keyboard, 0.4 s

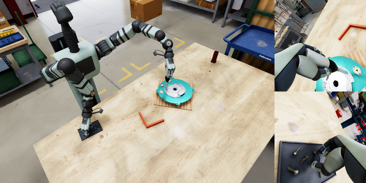R -385 973 587, -1 100 0, -27 0 -96, 4, tips 14 27 90, 15 52 92, 5 37 62, -8 34 55. L 157 770 882, -6 100 -5, -24 3 97, 27, tips 14 -19 104, 20 -58 105, 6 -59 106, -8 -36 47. Base. Camera 983, -5 72 69, 100 7 0

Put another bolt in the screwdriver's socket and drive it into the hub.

R> f8 L> x15
